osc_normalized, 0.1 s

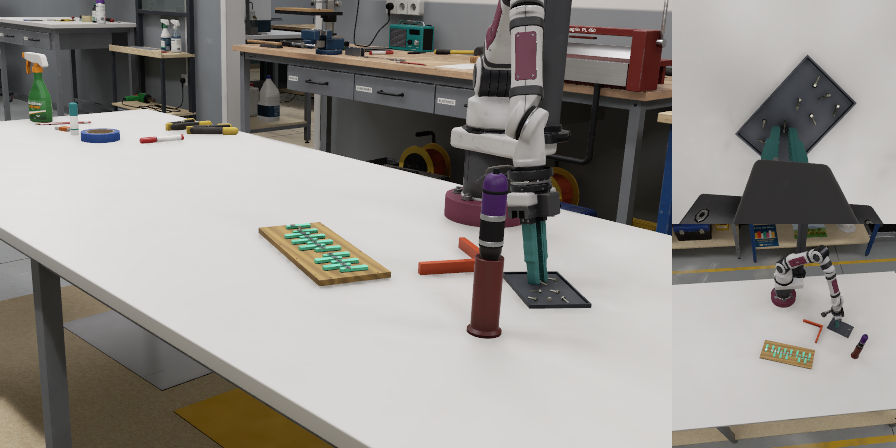R 263 314 776, 0 19 -98, 100 3 0, 11. Camera 1346 1030 1213, -64 -71 -27, -75 66 2

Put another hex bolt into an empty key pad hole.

[0.001, 0.007, 0.000, 0.000, 0.000, 0.000, 0.82]
